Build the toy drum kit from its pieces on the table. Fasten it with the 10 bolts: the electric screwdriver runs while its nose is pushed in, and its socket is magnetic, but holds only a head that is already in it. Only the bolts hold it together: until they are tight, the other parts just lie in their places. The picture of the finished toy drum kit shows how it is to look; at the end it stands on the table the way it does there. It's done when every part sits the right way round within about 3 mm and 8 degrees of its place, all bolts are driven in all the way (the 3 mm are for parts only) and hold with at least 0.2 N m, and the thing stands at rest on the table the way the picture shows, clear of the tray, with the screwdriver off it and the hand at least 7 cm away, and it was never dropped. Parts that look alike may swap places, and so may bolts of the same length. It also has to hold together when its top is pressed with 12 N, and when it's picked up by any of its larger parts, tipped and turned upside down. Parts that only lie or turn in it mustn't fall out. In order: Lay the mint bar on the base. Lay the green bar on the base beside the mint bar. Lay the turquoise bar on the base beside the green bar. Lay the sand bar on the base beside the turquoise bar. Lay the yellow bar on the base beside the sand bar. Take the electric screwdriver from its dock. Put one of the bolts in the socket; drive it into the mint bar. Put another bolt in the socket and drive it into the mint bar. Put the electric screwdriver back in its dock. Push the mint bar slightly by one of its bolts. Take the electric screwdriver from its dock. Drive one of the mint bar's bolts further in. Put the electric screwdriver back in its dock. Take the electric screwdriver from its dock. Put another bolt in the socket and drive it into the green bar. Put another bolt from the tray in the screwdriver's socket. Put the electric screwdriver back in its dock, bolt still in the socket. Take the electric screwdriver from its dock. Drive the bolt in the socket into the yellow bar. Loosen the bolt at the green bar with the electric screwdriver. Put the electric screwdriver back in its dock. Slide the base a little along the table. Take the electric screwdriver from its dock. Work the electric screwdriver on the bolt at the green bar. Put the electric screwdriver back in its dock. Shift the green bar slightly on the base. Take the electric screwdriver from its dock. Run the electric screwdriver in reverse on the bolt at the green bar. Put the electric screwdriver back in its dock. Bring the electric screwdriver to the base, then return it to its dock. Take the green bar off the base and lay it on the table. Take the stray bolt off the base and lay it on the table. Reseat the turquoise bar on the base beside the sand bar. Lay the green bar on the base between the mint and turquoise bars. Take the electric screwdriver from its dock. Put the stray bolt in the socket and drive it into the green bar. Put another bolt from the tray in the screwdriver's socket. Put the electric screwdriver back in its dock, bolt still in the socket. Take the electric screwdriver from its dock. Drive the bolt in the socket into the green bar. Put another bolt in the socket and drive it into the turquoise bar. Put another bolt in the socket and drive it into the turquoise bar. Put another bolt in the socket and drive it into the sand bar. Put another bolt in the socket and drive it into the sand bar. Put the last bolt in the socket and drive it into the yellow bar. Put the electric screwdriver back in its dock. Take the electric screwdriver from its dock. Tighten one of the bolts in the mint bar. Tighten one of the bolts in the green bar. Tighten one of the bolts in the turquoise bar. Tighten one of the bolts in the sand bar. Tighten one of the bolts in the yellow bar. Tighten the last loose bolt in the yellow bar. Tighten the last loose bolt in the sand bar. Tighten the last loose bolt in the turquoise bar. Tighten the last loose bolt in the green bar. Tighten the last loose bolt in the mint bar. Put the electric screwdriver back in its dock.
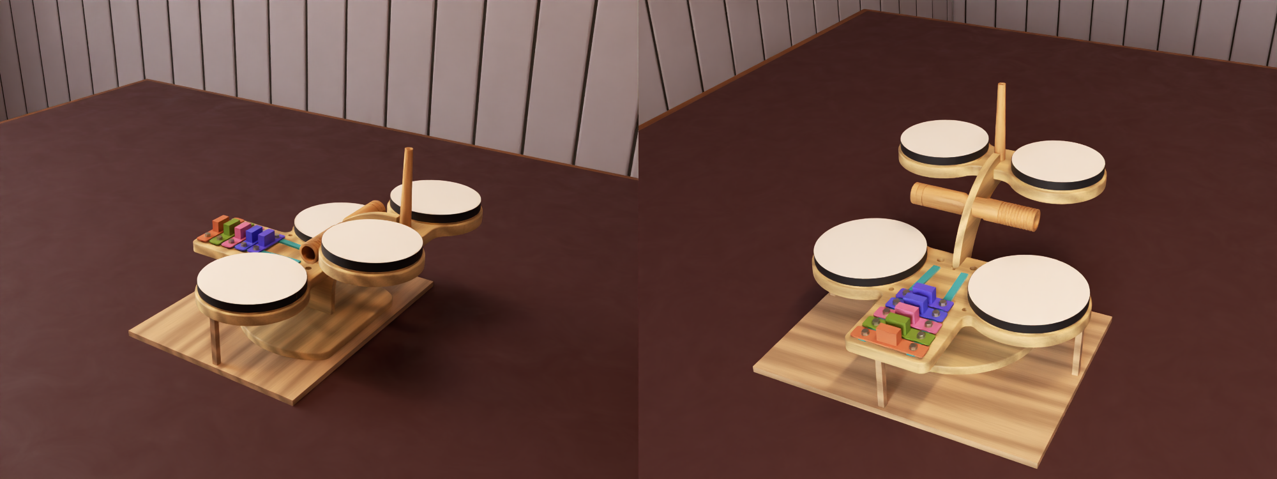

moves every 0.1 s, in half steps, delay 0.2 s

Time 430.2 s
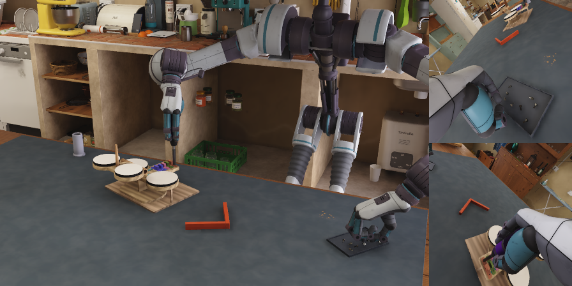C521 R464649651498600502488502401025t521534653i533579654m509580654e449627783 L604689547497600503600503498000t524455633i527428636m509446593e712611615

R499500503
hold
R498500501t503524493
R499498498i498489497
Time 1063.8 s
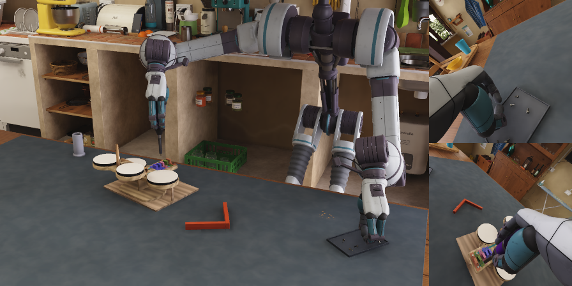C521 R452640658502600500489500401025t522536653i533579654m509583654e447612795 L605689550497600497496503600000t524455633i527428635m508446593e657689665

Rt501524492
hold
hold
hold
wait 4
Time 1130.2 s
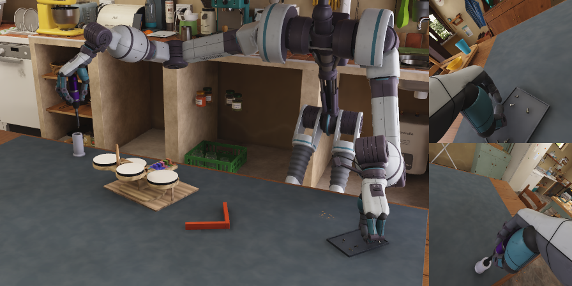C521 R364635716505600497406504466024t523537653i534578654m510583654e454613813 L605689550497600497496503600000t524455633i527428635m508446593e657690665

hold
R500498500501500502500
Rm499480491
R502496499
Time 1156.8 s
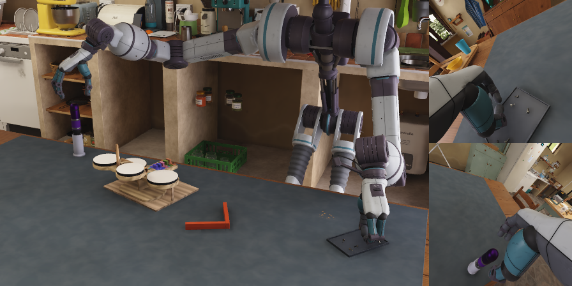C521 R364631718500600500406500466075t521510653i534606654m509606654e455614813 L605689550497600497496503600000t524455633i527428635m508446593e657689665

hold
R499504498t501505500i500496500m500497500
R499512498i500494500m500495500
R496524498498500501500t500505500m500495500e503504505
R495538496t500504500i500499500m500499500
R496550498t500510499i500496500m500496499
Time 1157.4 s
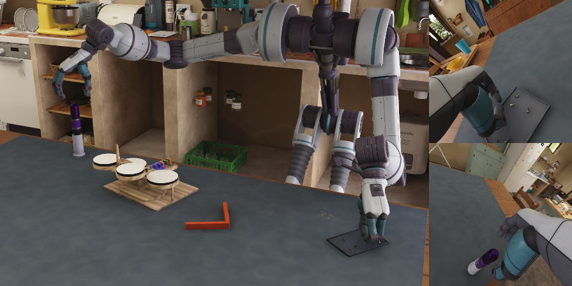C521 R364633717500600499406500467066t522515653i534601654m509602654e455614814 L605689550497600497496503600000t524455633i527428635m508446593e657689665

R496560500t501515499i500493500m500494499
R496566500t500497500i500500501m500499500
R497568499i500503500
R497566499498500501500
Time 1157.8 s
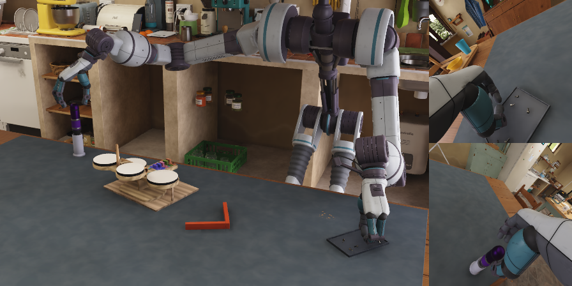C521 R363643717500600499406500466050t522526652i534596654m509597654e457618815 L605689550497600497496503600000t524455633i527428635m508446593e657689665

R500564500
R503558501
R503548501
R503536501
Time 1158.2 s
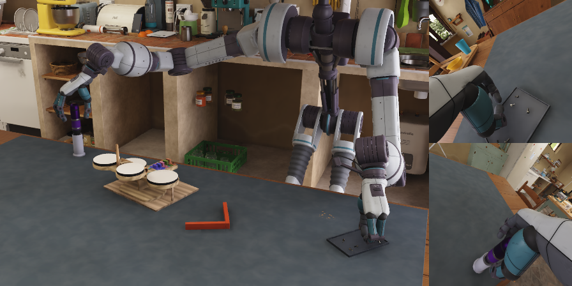C521 R363658717500600499406499466064t521516653i534600654m509600654e460624815 L605689550497600497496503600000t524455633i527428635m508446593e657689665

R502524499
R499514498
R498508501
R498504501
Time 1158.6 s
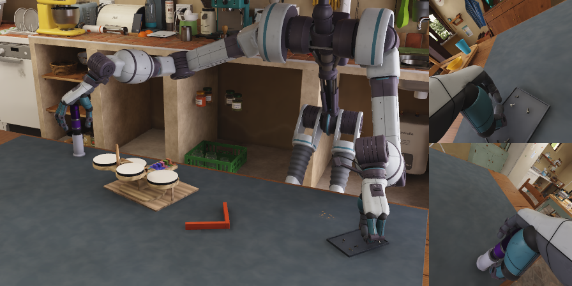C521 R363664717499600498406499466064t521516653i534600654m509600654e461627815 L605689550497600497496503600000t524455633i527428635m508446593e657689665

R500502500
hold
hold
hold
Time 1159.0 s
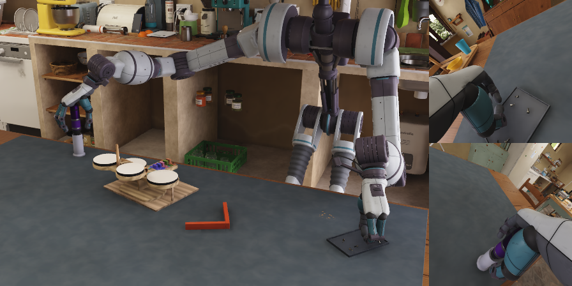C521 R363665717499600499406499466064t521516653i534600654m509600654e461627815 L605689550497600497496503600000t524455633i527428635m508446593e657689665

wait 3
Rt500505500i500497500m500497500
Rt500506500i500495500m500496500
Ri500495500m500496500
Rt500503500i500499500m500499500
Rt501510499i500496500m500496500
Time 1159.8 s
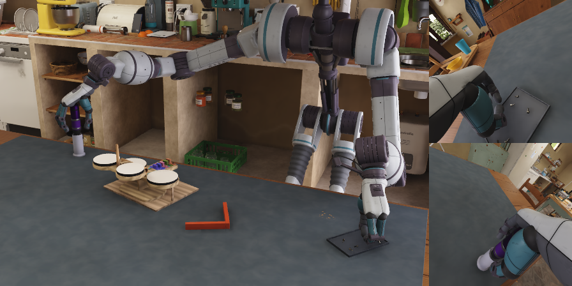C521 R363665717499600498406499466055t521521653i534596654m509596654e461627815 L605689550497600497496503600000t524455633i527428635m508446593e657689665

Rt501517497i499492499m500492498
Rt501519497i499490499m500490498
Rt501523495i499487498m500487497
Rt501516497i500492499m500492499
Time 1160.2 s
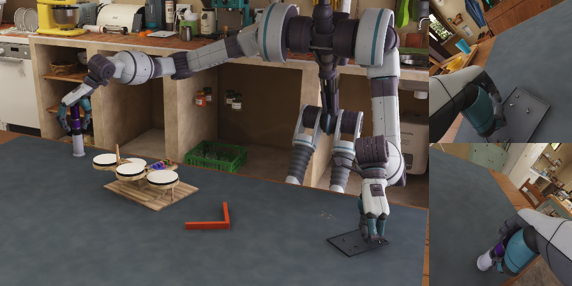C521 R363665717500600498406499466034t522534651i533588654m509588652e461627815 L605689550497600497496503600000t524455633i527428635m508446593e657689665

Rt499491502i501505502m500505503
Rt498488502i501508502m500507503
Rt498492501i501503501m500503502
Rt499499500i500498500m500498500
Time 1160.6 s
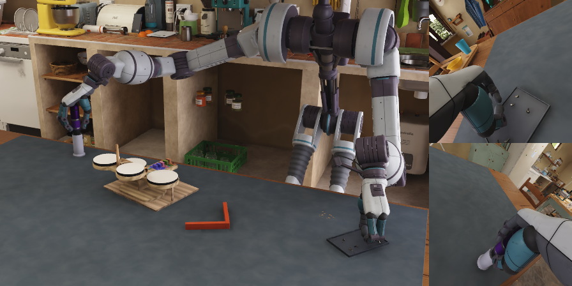C521 R363665717500600499406499466038t522529653i533588655m509588654e461627815 L605689550497600497496503600000t524455633i527428635m508446593e657689665

Rt500504500
hold
Rt500504500i500496500m500497500
Ri500498499m500498499
Rt501510498i500494499m500495499
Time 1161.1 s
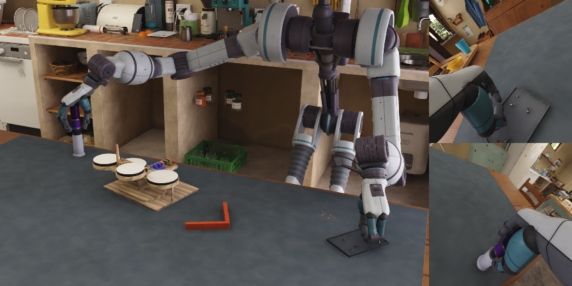C521 R363665717499600498406499466035t521530653i534585655m509586655e461627815 L605689550497600497496503600000t524455633i527428635m508446593e657689665

Rt502518496i499491498m500492498
Rt502518495m500492497
Rt502521494i499491498m500491497
Rt501519495i499492498m500492497
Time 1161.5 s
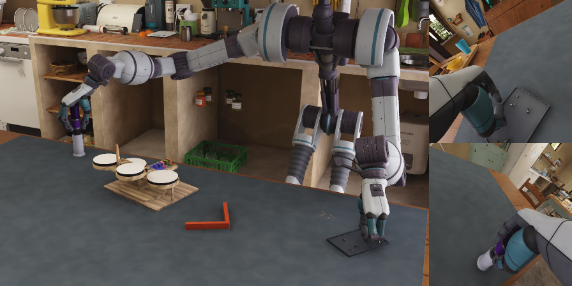C521 R363665717500600499406499466026t522535653i534580654m509582654e461627815 L605689550497600497496503600000t524455633i527428635m508446593e657689665

Rt501516496i499493498m500493498
Rt501514496i499495498m499495498
Rt500512497i499496499
Rt500511497m500496499
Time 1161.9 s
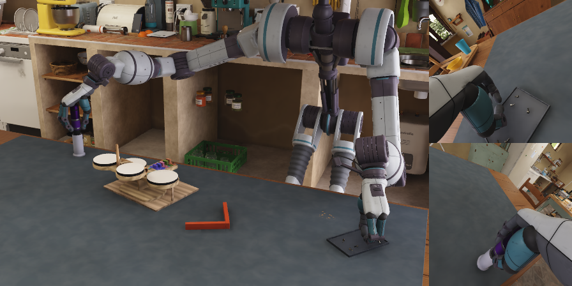C521 R363665717500600499406499466026t522534653i534580654m509582654e461627815 L605689550497600497496503600000t524455633i527428635m508446593e657689665

Rt500510497i499496499
hold
Rt500510498m500497499
Rt501517496i499493499m500494498
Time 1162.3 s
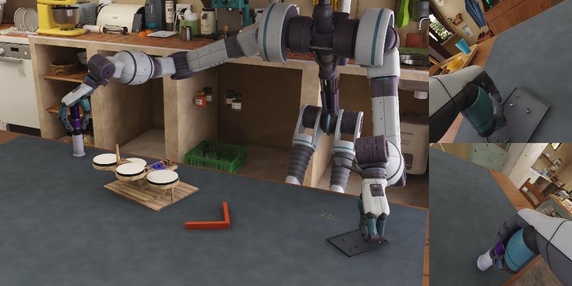C521 R363665717500600498406499466027t522534653i533581654m509582654e461627815 L605689550497600497496503600000t524455633i527428635m508446593e657689665

Rt502527492i499489497m499489496
Rt502527491i499488496m499488495
Rt502529491i498486496m499486495
hold
Rt502529490
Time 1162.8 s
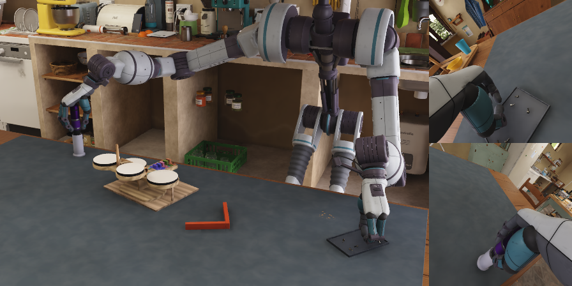C521 R363665717500600498406499466025t522535653i534580654m508581654e461627815 L605689550497600497496503600000t524455633i527428635m508446593e657689665

hold
Rt501528491m500487495
Rt501527491
Ri499487496m500488495
Rt501526492m500488496
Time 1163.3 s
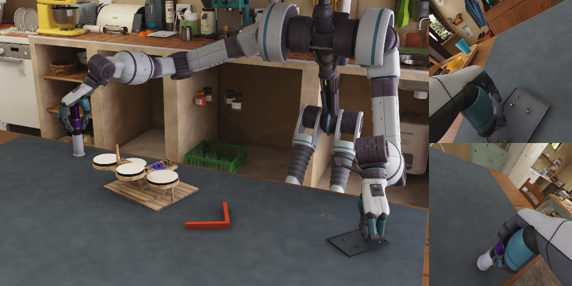C521 R363665717500600498406499466025t522535653i533580654m508581654e461627815 L605689550497600497496503600000t524455633i527428635m508446593e657689665

Ri498488496
Rt501525492i498489497m500489496
hold
Rt501524493
hold
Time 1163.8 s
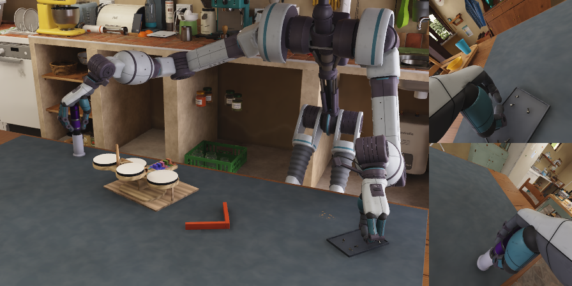C521 R363665717500600499406499467025t522535653i534579654m509581654e461627815 L605689550497600497496503600000t524455633i527428635m508446593e657689665

hold
R498500501i498490497
R498496501t501523493
R498490501m499490496
R500484500
R500474500e495486503
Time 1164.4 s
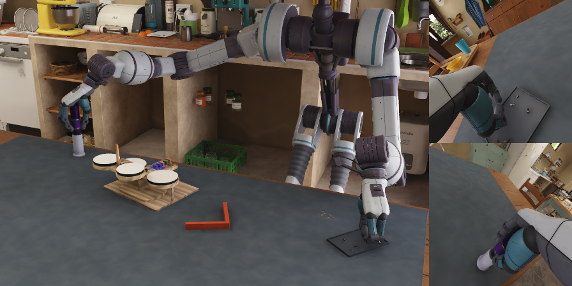C521 R363664717500600499406499466025t522535653i534579654m509581654e461627815 L605689550497600497496503600000t524455633i527428635m508446593e657689665

R500466500
R502458499m500489496
R502452499
R502444499
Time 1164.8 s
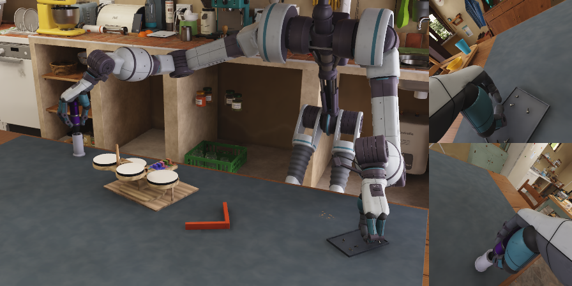C521 R363657717499600498406499467025t522535653i534579654m508581654e460624815 L605689550497600497496503600000t524455633i527428635m508446593e657690665

R501436497t500523493
R502434496
R507436493500498500500
R521446485502492499500
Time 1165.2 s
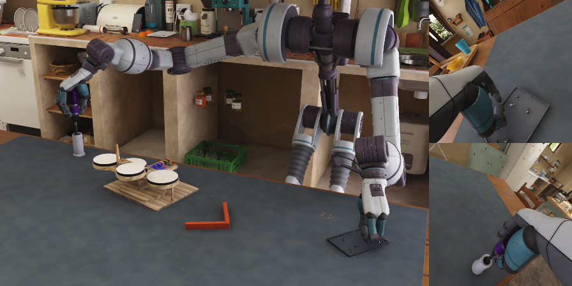C521 R363645716499600498406499466025t521535653i534579654m508581654e457620815 L605689550497600497496503600000t524455633i527428635m508446593e657690665

R536456471502486499500t501523493
R554474457502480499500
R565486445500476500500e497490499
R574492437500472500500
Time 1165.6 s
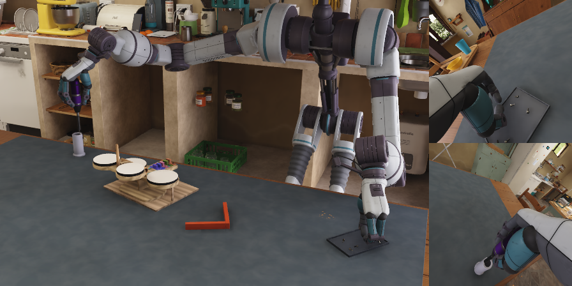C521 R370638711500600499409499458025t521535653i534579654m508581654e456617814 L605689550497600497496503600000t524455633i527428635m508446593e657690665

R578490433499470498500
R583492432501470497500
R584494431501470497500
R583496432499470498500
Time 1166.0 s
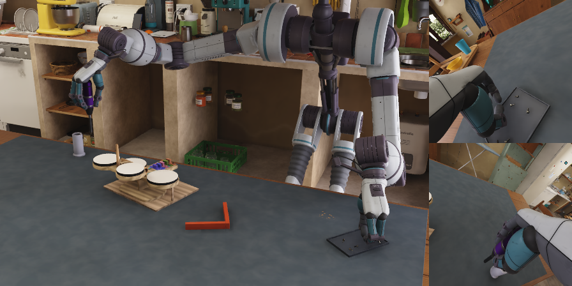C521 R388636696500600500421500438025t521535653i534579654m508581654e455614813 L605689550497600497496503600000t524455633i527428635m508446593e657689665

R578496433499470498500e484464489
R578500433500470500500
R584504431500470500500
R576504441499474498500
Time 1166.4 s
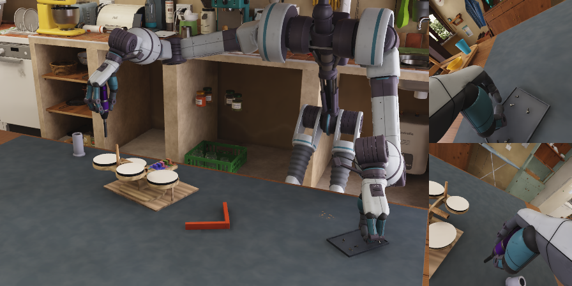C521 R403637683500600501435500424025t521535653i534579654m508581654e451607811 L605689550497600497496503600000t524455633i527428635m508446593e657689665

R555500459499482498500
R534500472499488498500
R527500476499490498500e491452494
R527500476499490498500e491436494 Le505498497
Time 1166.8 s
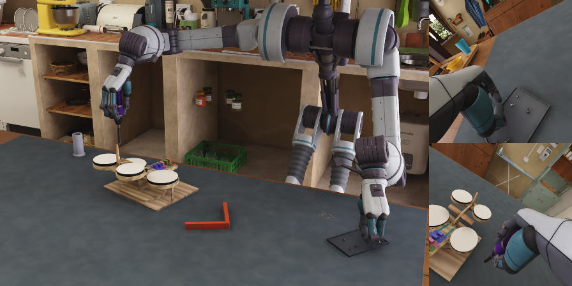C521 R415638674500600502446501416025t521535653i534579654m508581654e448596808 L605689550497600497496503600000t524455633i527428635m508446593e657689665

R528498478497490499500e490394492
R534500474499488498500e494358483
R543496466500486500500
R553502460500484500500
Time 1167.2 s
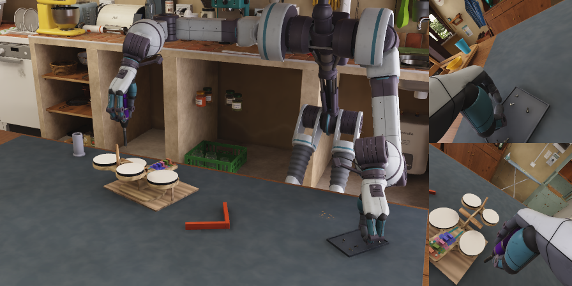C521 R421638669500600501453501412025t521535653i534579654m508581654e447573806 L604688550497600497496503600000t524455633i527428635m508446593e658689665

R558498450499480498500
R566504440499474498500
R577506431500470500500
R581508429500470500500t502523493i498489497
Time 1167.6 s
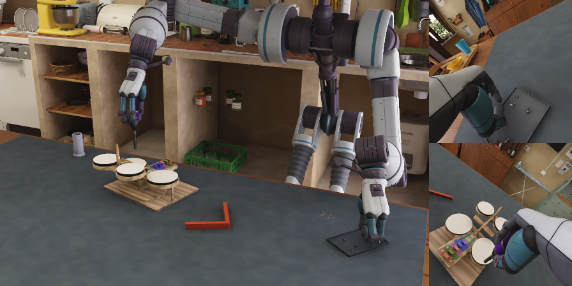C521 R433639659500600502466502406025t521535653i534579654m508581654e446553794 L605688550497600497496503600000t524455633i527428635m508446593e658690664

R574506437499474498500
R559506454499480498500
R542504469497484499500
R526502481497490499500
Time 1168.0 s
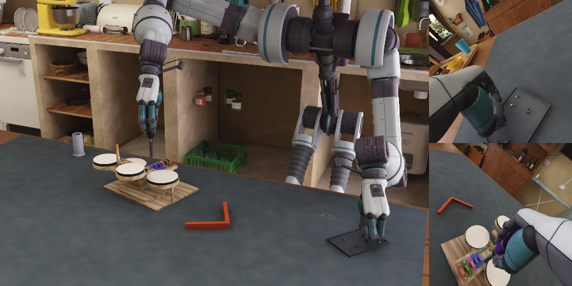C521 R449641646499600503486503401025t521535653i534579654m508581654e445542777 L605689550497600497496503600000t524455633i527428635m508446593e658690664

R514500489t501522493
R506498494500498500500
hold
hold
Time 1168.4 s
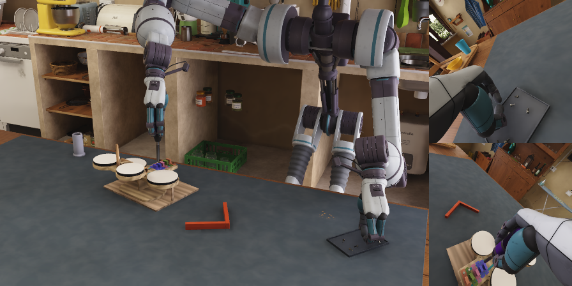C521 R452641644499600502489502401025t521535653i534579654m508581654e446541773 L605689550497600497496503600000t524455633i527428635m508446593e658690664

hold
R501496502
hold
hold
R500498500
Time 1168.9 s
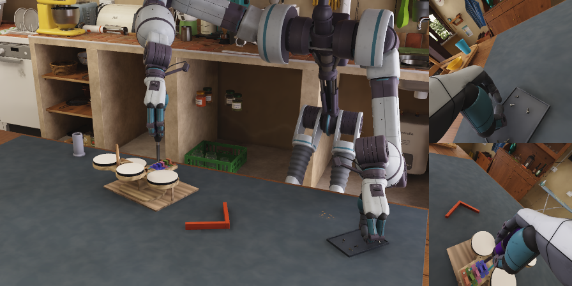C521 R452641644499600502489502401025t521535653i534579654m508581654e446541773 L605689550497600497496503600000t524455633i527428635m508446593e658690664

hold
hold
hold
hold
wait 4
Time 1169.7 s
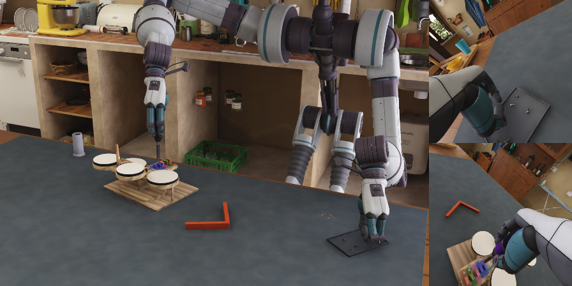C521 R452641644499600502489502401025t521535653i534579654m508581654e446541773 L605689550497600497496503600000t524455633i527428635m508446593e658690664

hold
hold
hold
hold
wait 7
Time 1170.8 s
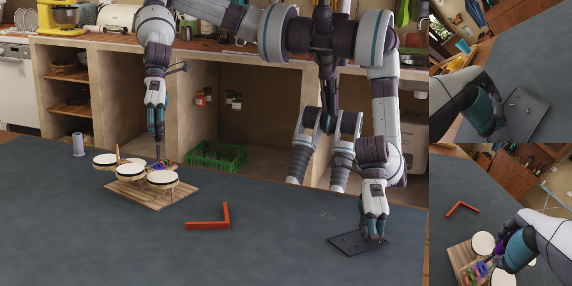C521 R452641644499600502489502401025t521535653i534579654m508581654e446541773 L605689550497600497496503600000t524455633i527428635m508446593e658690664

hold
Rt502522493
hold
Ri498489496
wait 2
Rt502524493
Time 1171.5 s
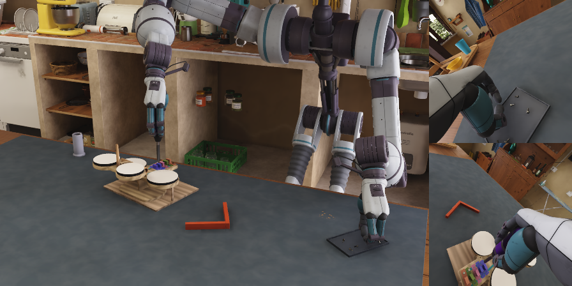C521 R452641644499600502489502401025t521535653i534579654m508581654e446541773 L605689550497600497496503600000t524455633i527428635m508446593e658690664

Ri498488496m500488495
hold
hold
hold
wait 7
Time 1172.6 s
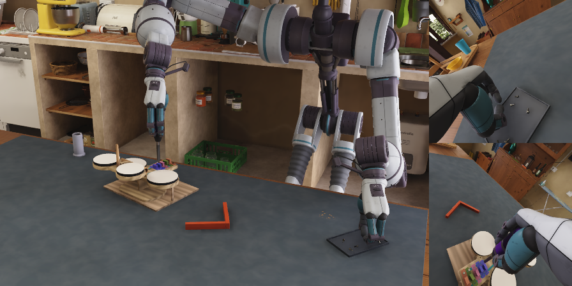C521 R452641644499600502489502401025t522535653i534579654m509581654e446541773 L605689550497600497496503600000t524455633i527428635m508446593e658690664

hold
hold
hold
hold
hold
hold
hold
Rt501524493
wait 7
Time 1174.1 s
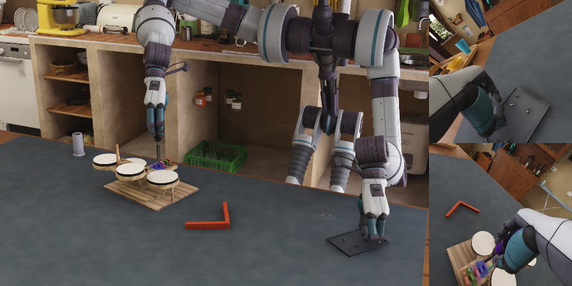C521 R452641644499600502489502401025t521535653i534579654m509581654e446541773 L605689550497600497496503600000t524455633i527428635m508446593e658690664

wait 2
R502500499
R503504498
R505510497
R507514496
R504514495
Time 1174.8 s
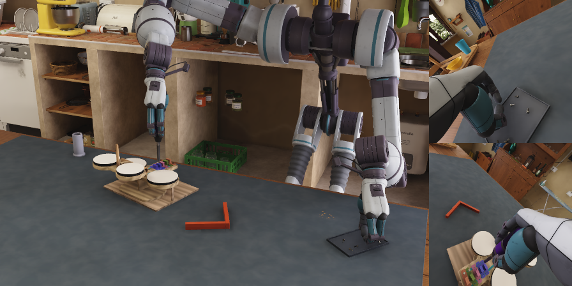C521 R453642643499600502489502401025t521535653i534579654m509581654e445541772 L605689550497600497496503600000t524455633i527428635m508446593e658690664

R502512496
hold
hold
hold
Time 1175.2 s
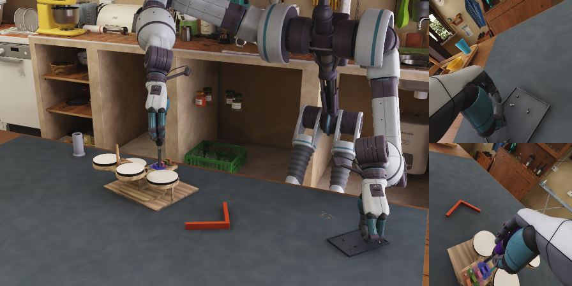C521 R453645642499600502489502401025t521535653i534579654m509581654e445541770 L605689550497600497496503600000t524455633i527428635m508446593e658690664

R502498499
hold
R500498500
hold
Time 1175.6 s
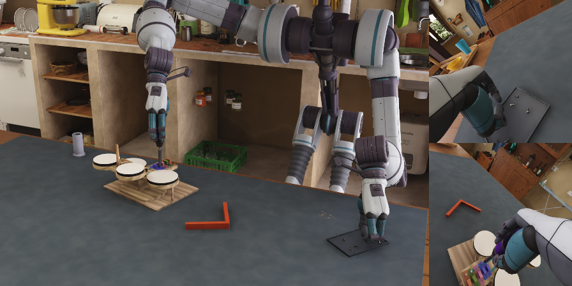C521 R453646642499600502489502401025t521535653i534579654m509581654e445541770 L605689550497600497496503600000t524455633i527428635m508446593e658690664

hold
R500500500
hold
R500500500
hold
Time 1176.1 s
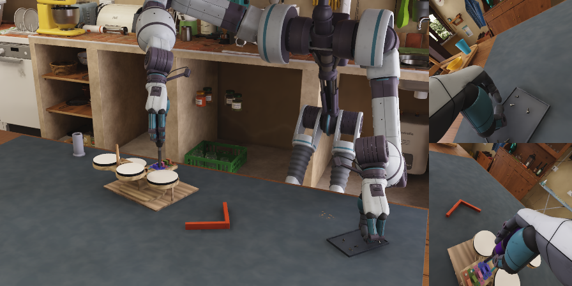C521 R453646642499600502489502401025t521535653i534579654m509581654e445541770 L605689550497600497496503600000t524455633i527428635m508446593e658690665

R503500501
hold
R500500500
R500500500
R500500500
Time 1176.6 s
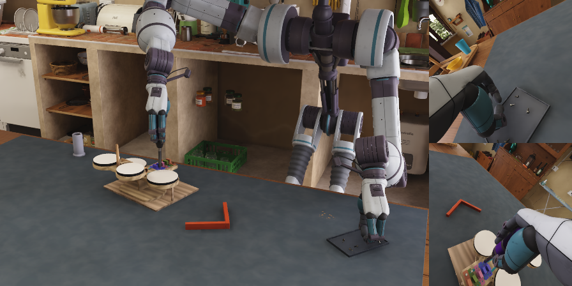C521 R453646642499600502489502401025t521535653i534579654m509581654e445541770 L605689550497600497496503600000t524455633i527428635m508446593e658690664

R500500500
R500500500
hold
hold
